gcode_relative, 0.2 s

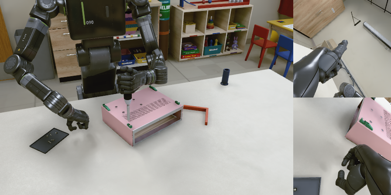R 384 -184 36, -8 -13 -99, -32 94 -10, 4, tips 18 33 106, 18 60 107, 6 44 74, -10 40 66, -21 39 59. L 495 -30 338, -30 -95 10, -95 28 -12, 0, tips 66 -95 80, 22 -42 78, 5 -35 71, -11 -33 69, -29 -46 76. Base. Camera 1390 -193 792, -81 27 -52, 32 95 0

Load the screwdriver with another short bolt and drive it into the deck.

T1 G91 G1 X-10.0 Y-20.8 Z1.4 A1.5 B1.4 C8.2 S3.9
